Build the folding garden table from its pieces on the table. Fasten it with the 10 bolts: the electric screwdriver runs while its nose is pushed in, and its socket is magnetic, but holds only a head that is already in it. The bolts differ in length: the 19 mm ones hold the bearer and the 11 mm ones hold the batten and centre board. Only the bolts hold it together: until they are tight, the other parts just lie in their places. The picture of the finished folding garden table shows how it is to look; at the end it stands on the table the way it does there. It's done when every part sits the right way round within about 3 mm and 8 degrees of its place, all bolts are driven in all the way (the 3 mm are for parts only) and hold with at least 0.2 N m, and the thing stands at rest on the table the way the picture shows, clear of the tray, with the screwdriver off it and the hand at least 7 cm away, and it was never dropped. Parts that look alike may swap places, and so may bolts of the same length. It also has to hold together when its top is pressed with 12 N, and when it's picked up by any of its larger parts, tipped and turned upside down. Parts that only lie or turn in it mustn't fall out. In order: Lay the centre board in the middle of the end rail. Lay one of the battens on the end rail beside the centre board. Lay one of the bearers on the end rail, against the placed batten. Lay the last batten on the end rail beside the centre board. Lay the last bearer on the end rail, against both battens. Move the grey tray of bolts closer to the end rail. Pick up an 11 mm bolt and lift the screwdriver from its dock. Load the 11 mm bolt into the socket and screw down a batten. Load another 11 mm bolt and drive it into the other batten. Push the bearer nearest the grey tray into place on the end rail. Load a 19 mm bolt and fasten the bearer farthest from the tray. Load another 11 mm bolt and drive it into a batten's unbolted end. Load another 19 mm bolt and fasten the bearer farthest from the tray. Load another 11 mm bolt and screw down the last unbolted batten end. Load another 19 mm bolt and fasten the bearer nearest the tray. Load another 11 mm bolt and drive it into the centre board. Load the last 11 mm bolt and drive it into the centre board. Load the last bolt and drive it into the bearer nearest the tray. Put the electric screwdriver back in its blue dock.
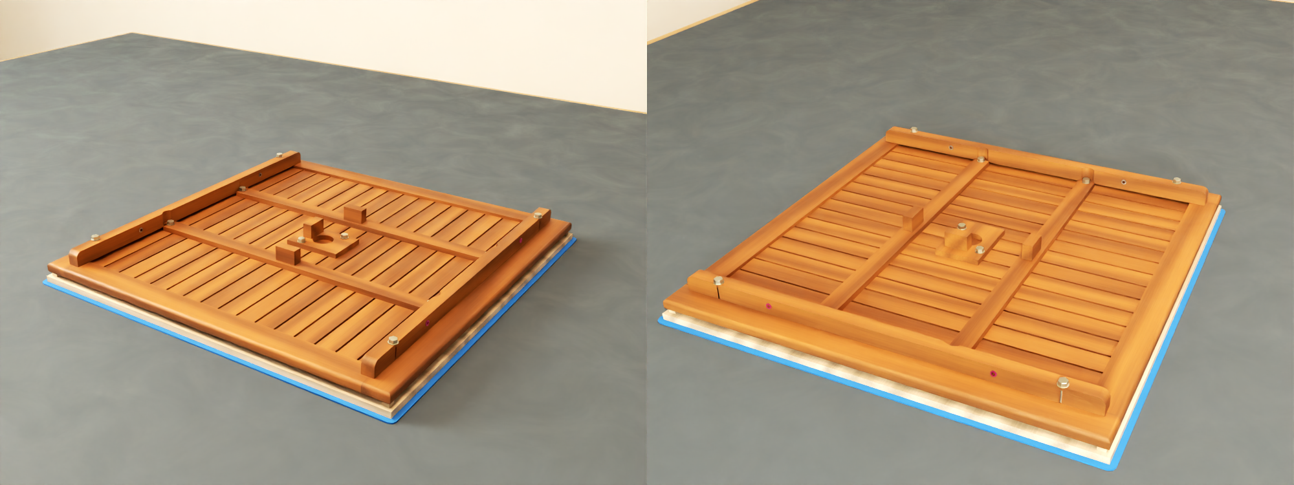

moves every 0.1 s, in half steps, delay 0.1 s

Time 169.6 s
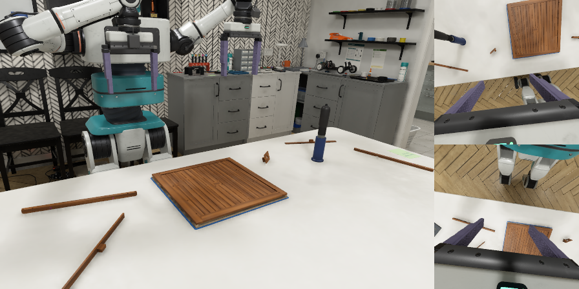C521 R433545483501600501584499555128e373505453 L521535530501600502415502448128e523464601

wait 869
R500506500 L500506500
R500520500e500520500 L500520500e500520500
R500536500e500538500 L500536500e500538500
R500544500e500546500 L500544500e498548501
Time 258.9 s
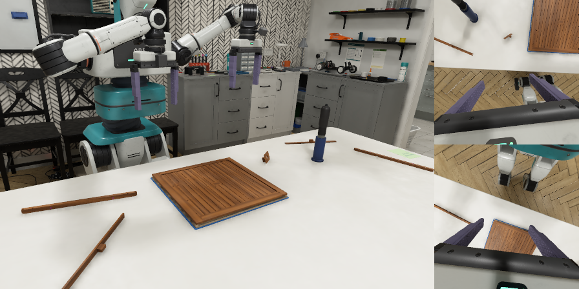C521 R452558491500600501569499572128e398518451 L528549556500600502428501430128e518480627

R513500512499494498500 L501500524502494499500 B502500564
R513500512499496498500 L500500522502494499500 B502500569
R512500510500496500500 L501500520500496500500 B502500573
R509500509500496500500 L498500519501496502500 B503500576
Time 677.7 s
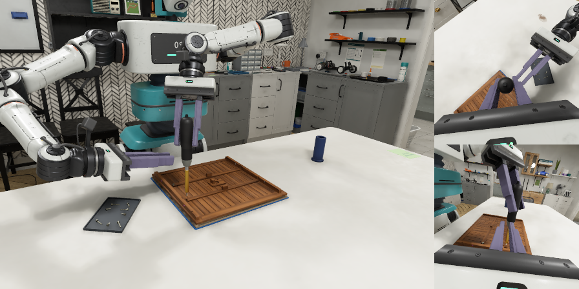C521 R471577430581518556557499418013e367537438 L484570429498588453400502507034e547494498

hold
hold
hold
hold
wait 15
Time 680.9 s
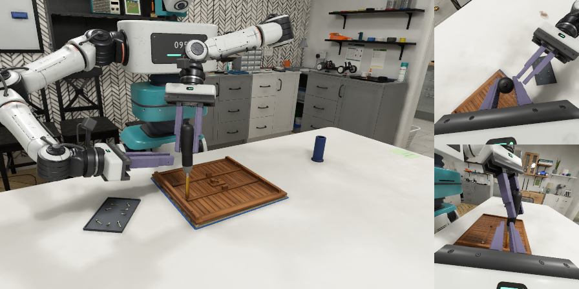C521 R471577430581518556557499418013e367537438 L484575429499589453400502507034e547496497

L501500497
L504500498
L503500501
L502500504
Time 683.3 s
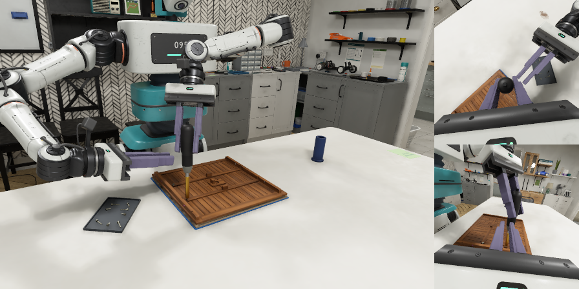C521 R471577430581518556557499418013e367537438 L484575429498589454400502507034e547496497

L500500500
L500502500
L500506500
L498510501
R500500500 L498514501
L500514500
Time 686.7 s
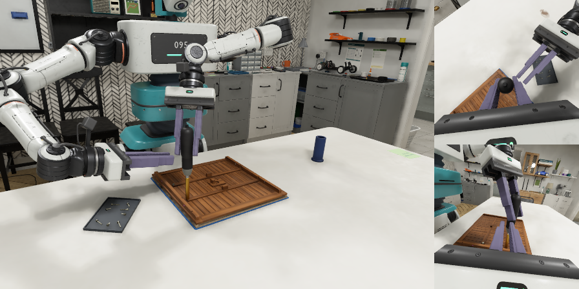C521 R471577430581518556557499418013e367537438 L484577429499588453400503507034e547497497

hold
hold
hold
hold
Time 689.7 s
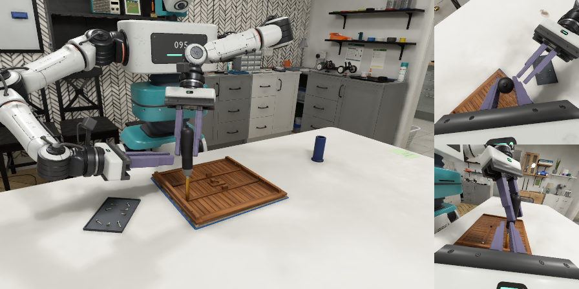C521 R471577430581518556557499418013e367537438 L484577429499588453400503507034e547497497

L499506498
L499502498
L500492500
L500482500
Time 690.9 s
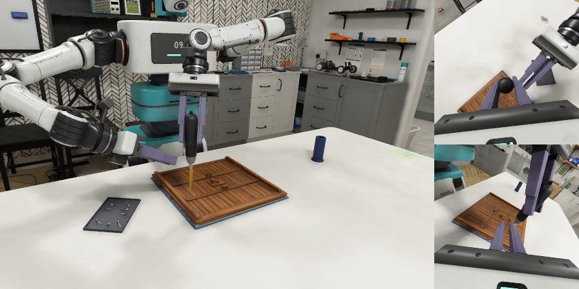C521 R471581433570551551570466437013e364531437 L488568429499588453400502505034e549493499

R499522512443470516500 L584490497502484499500
R499524512446468517500 L595488496500480500500
R499524512448462517500 L597490497500480500500
R498524510452460520500 L596492498499480498500
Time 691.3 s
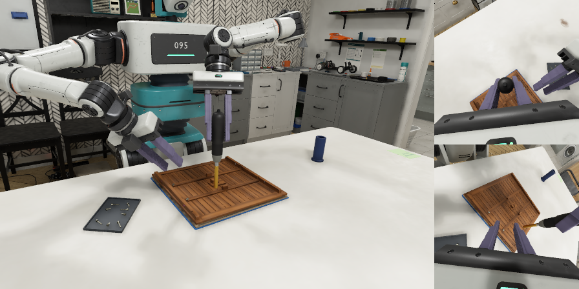C521 R471587435552577538586455474039e367525434 L507565429506589454400502491034e557492506

R498526510455458523500 L587492498499482498500e529494530
R497526511456456525500 L572492499500484500500
R496528509459454525500 L549492500500488500500
R496528509464454527500 L531496500499494498500
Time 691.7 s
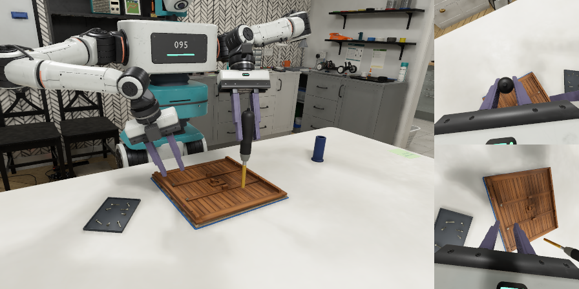C521 R471591436530593523593467513039e378522429 L523564428511588455402502480034e564492513

R497526508471458526500 L515496499499496498500
R499522507475464522500
R498516505481474516500 L498498501500500500500
R497510504488484511500
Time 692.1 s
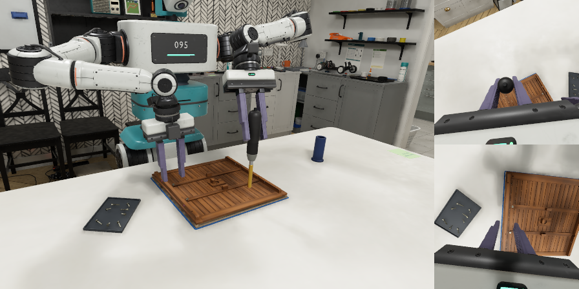C521 R470597437505600504586494550039e394521425 L527564428514588455403503476034e565492514

R499506503
R500502500499498503500
hold
hold
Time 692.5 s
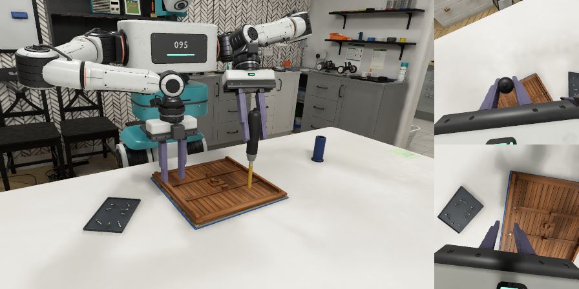C521 R470598437501600501584499554039e399521424 L527564428513588455403503476034e566492514

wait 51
R500500500500500500490
R500504500
R501512502500500500485
R501520502
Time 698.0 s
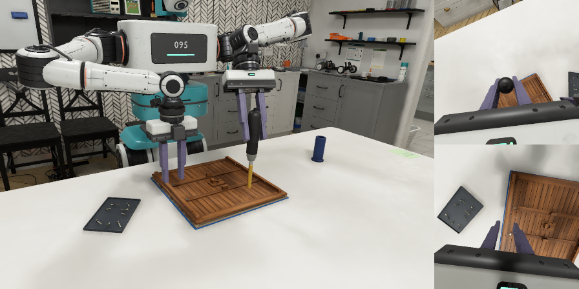C521 R470598437501600501584499554026e399521424 L527564428513588455403503476034e566492514

R502526499
R501530497
R499534498
R500528500
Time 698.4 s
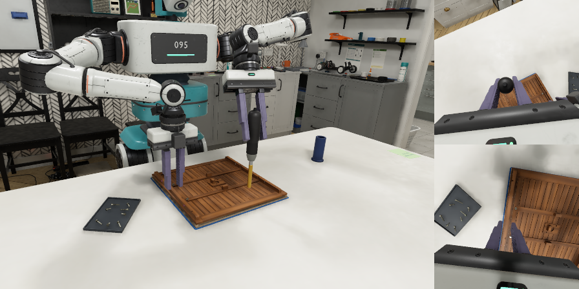C521 R470604437500600501584499554024e399524424 L527564428513588455403503476034e566492514

R503520501
R503512501
R500508500
hold
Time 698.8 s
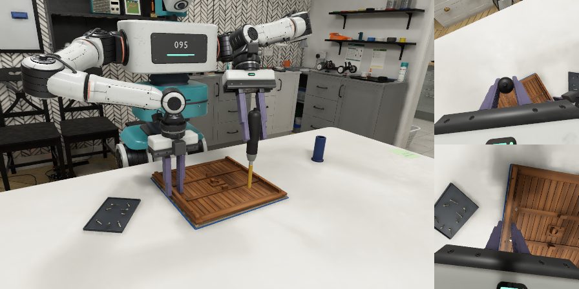C521 R471608437501600501584499554024e400526425 L527564428513588455403503476034e566492514

hold
R502500499500502500475
hold
hold
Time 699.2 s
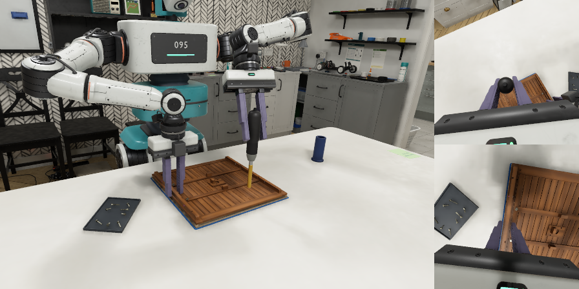C521 R471609437501600501584499554024e400527425 L527564428513588455403503476034e566492514

hold
hold
hold
hold
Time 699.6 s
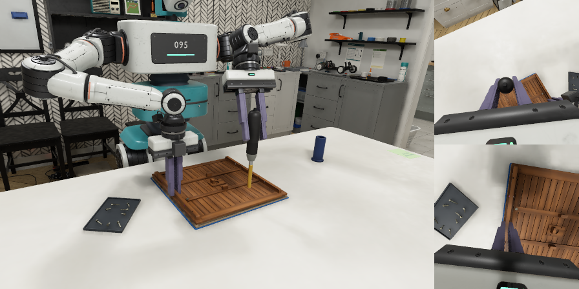C521 R471609437501600501584499554008e400527425 L527564428513588455403503476034e566492514

hold
hold
hold
hold
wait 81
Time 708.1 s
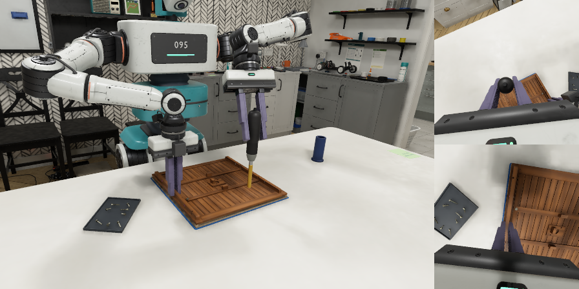C521 R471609437501600501584499554008e400527425 L527564428513588455403503476034e566492514

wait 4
R498498501
R498494501
R501490502
R505490504
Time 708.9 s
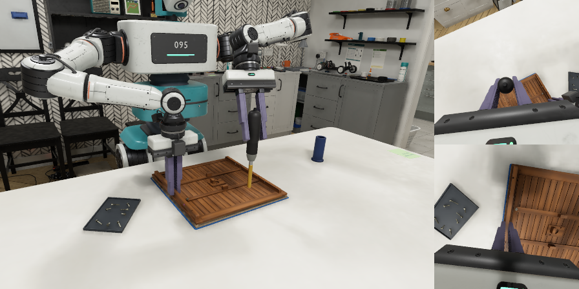C521 R470608437501600501584499554008e400526425 L527564428513588455403503476034e566492514

R507490505
R510490506
R509494509
R506498508
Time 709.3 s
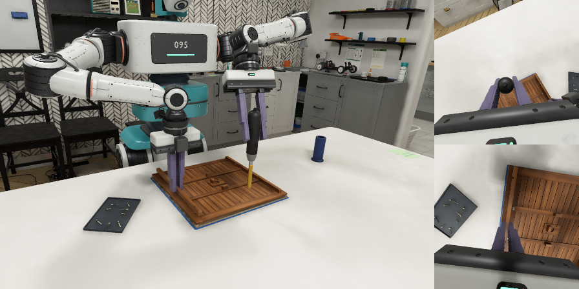C521 R472606438501600501584499554008e401526424 L527564428513588455403503476034e566492514

hold
R501500502
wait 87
R500504500
R499508498501498497500
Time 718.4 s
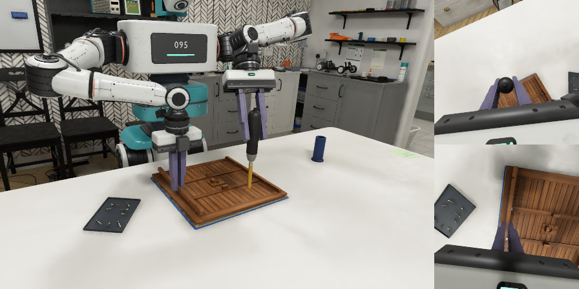C521 R473606439501600501584499554008e403526424 L527564428513588455403503476034e566492514

R499510498
R499510498
R499510498
R500508500
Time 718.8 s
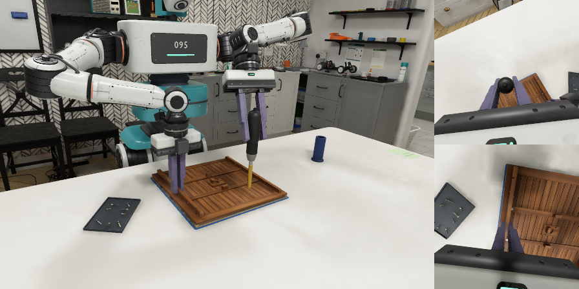C521 R473608439502600501584498554008e402527425 L527564428513588455403503476034e566492514

R500506500
R500506500
hold
hold
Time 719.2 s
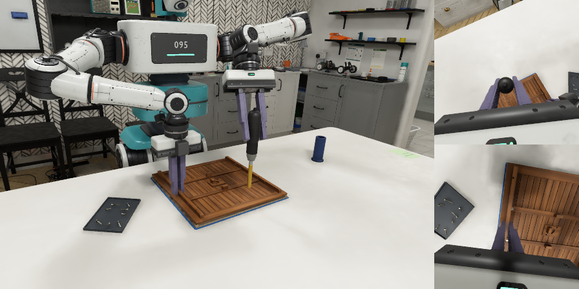C521 R473609438502600501584498554008e402527425 L527564428513588455403503476034e566492514

L500498500
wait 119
R498506501500500500514
R498506501500500500513
hold
R500504500
R502494499
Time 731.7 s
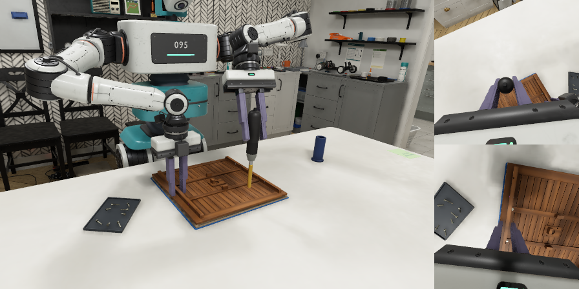C521 R473610439502600501584498554022e402527425 L527564428513588455403503476034e566492514

R503482501
R503466501
R502448499
R500444500e500466496
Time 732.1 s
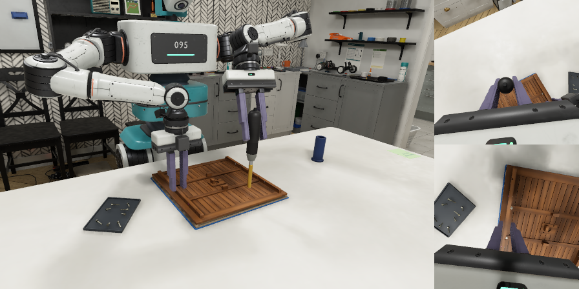C521 R473604439502600501584498554021e402526424 L527564428513588455403503476034e566492514

R498454501
R498470501501504502500
R496486500500512500500
R492496497502524499500
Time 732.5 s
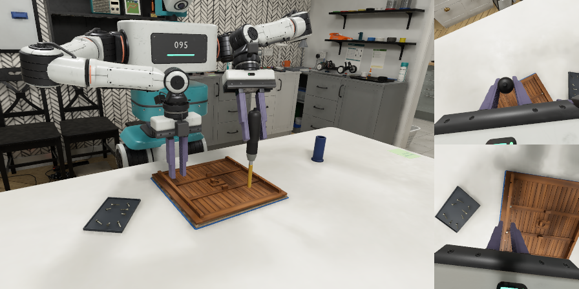C521 R473595439502600501585498552021e401520424 L527564428513588455403503476034e566492514

R489498497502538499500
R488498495502552499500
R484498495502562499500
R481500494502568499500
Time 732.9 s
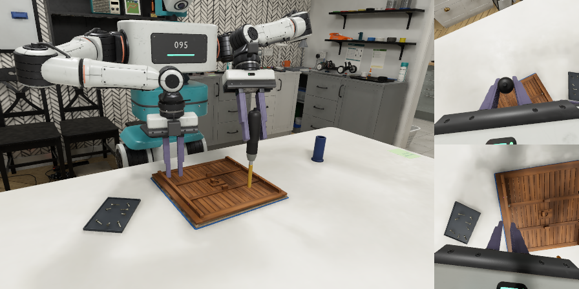C521 R470595438503600502598497521021e398520424 L527564428513588455403503476034e566492514

R478500493502570499500
R481502494502572499500
R481502494502572499500
R481500494503570501500
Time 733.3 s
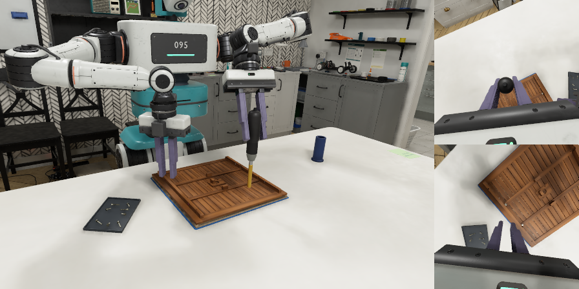C521 R466595438504600501594496467021e392522425 L527564428513588455403503476034e566492514

R481500494504570500500e478496505
R483502493504570498500
R483502493502570499500
R481502494504572500503
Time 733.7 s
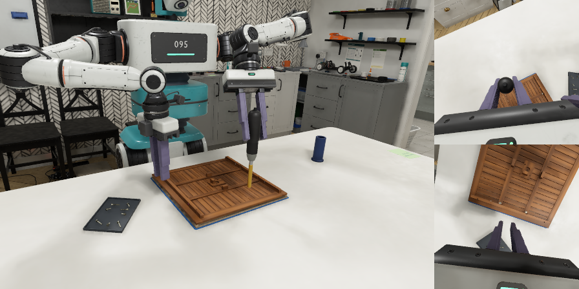C521 R463595438505600501569497428021e387522426 L527564428513588455403503476034e566492514

R481500494504572500500
R480500497504570500493
R482502496504570500500
R482502496504570500500
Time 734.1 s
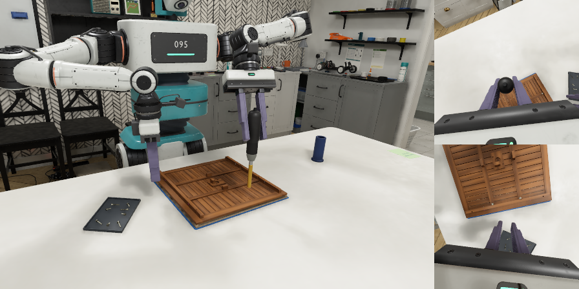C521 R460595437506600501521500402024e382523428 L527564428513588455403503476034e566492514

R482502496504570500500
R481502494504572500500e479496506
R481502494504572500500
R481502494504570500500
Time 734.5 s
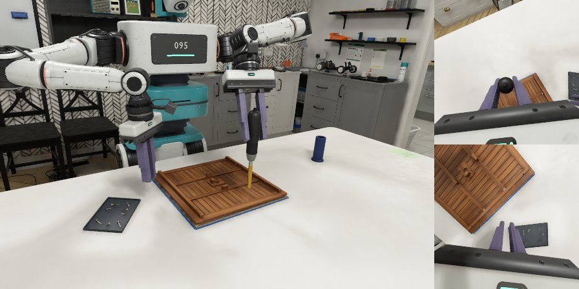C521 R456596436507600501461504408014e377523429 L527564428513588455403503477034e566492514

R481504494506570499500
R481504494507570501500
R481504494507570501500
R481504494507570501500
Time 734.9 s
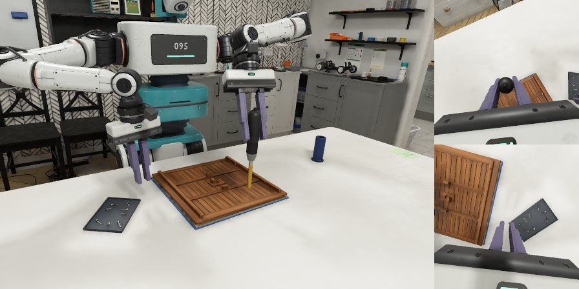C521 R453596434507600502419507442014e371523432 L527564428513588455403503476034e565492514

R481504494507570501500
R481504494507570501500e480494510
R481502494507570501500 Le500494500
R481502494507570501500
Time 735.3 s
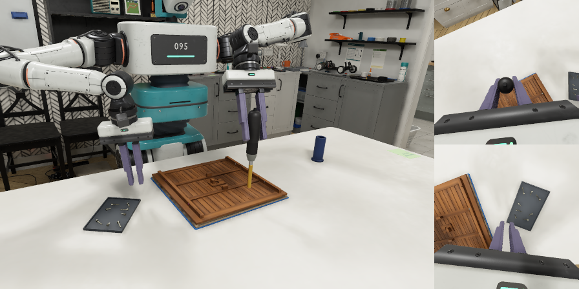C521 R449597431509600504401509493014e367523434 L527564428513588455403503476034e565493514

R481506494507570501500
R481506494507570501500
R482506496507570501500
R481506494507570501500
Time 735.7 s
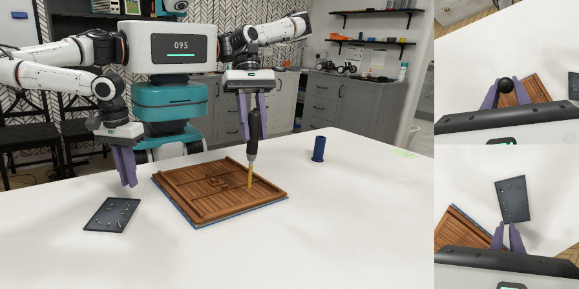C521 R446598429510599504408508539014e362522437 L527564428513588455403503476034e565492514

R481506494510570502500
R481510494510568502500
R484514495507562501500
R486518494507552501500
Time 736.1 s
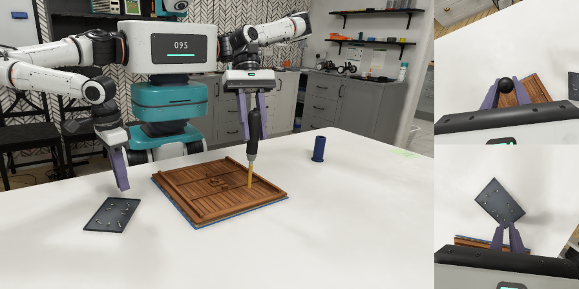C521 R440600426512599505447502584014e358523440 L527564428513588455403503476034e565492514

R491522496504538500500
R495522498503524501500
R497520499503512501500
R499514498
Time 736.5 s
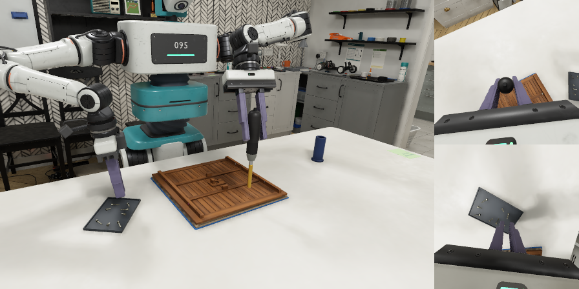C521 R438605425513599505470499595014e356523441 L527564428513588455403503476034e565492514

hold
hold
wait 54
R500500500500500500495
R498504501500502500500
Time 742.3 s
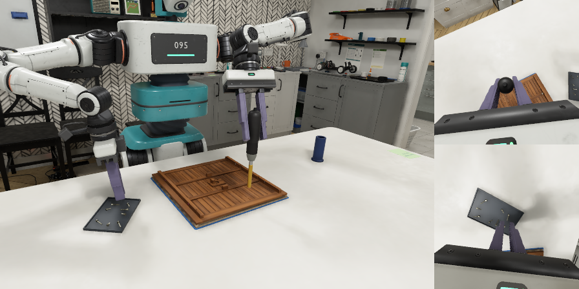C521 R438606425513599506470498596014e357524441 L527564428513588455403503476034e565492514

R496508500500504500500
R493514499500508500504
R490518498500512500500
R491520500497510499500
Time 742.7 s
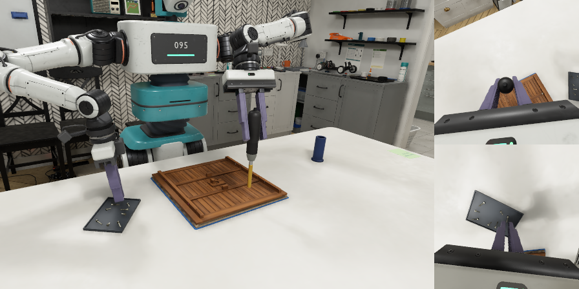C521 R437609425513599505475498597008e356524442 L527564428513588455403503476034e565492514

R496520500497506499500
R499514498500502500500
R499508498
R500504500
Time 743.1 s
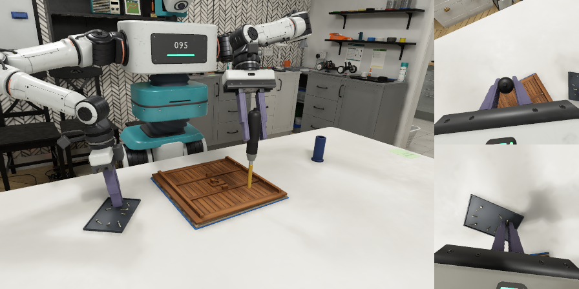C521 R436612425513599504479499598008e356525443 L527564428513588455403503476034e565492514

R500502500
R500502500500500500491
hold
hold
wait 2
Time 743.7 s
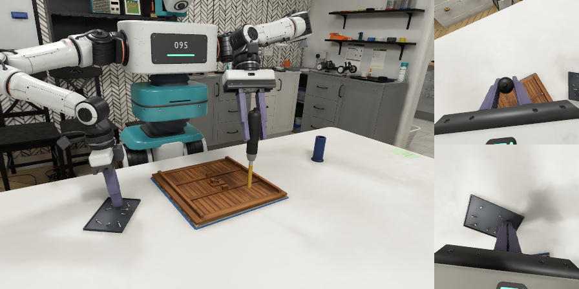C521 R436613425513599504479499598002e356525442 L527564428513588455403503476034e565492514

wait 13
R500498500
R501494502
R501484502499498498500
R503474501499494498500
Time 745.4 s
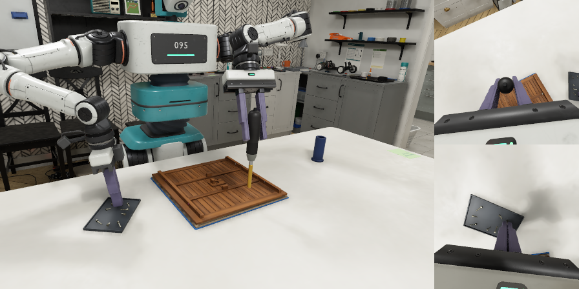C521 R436612425513599504479499598001e356525442 L527564428513588455403503476034e565492514

R510470502499484494500
R515470503499470489500
R522476504498456483500
R530484505497444477500
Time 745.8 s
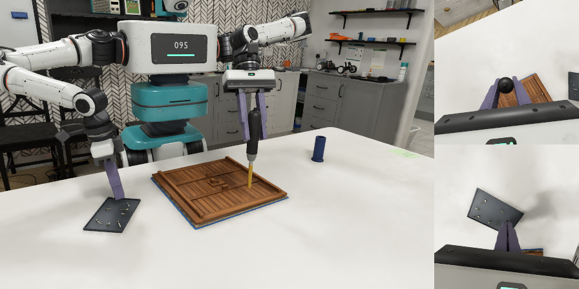C521 R438606426517598505466501594001e354523443 L527564428513588455403503476034e565492514

R533490508493438474500
R533490508490436471500
R533490508487434471500
R533488508486434469500e496494502
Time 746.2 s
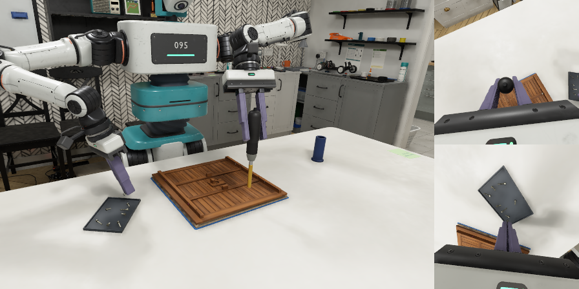C521 R446603428532594512429515569001e353523445 L527564428513588455403503476034e565492514

R533488508483436466500
R532488506480440465500
R531490509477440464500
R533488508475442464500
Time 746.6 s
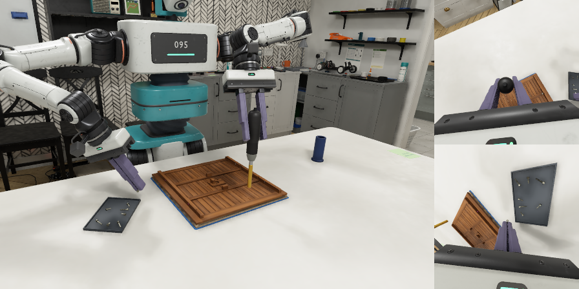C521 R454600430547586520413541526001e352523445 L527564428513588455403503476034e565492514

R533488508472444463500
R533488508468446460500
R533488508467448458500
R532488506466448459500
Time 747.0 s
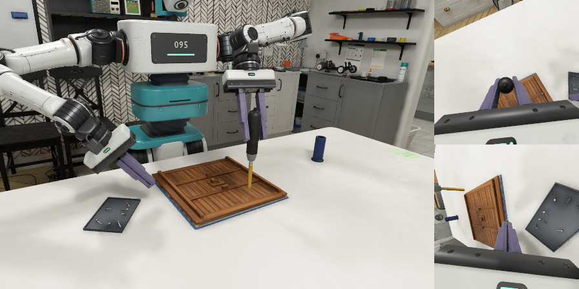C521 R461596433560576526427565478001e353525445 L527564428513588455403503476034e565492514

R532488506463452458500
R531486509462454457500
R530486510461456455500
R529486508458460454500
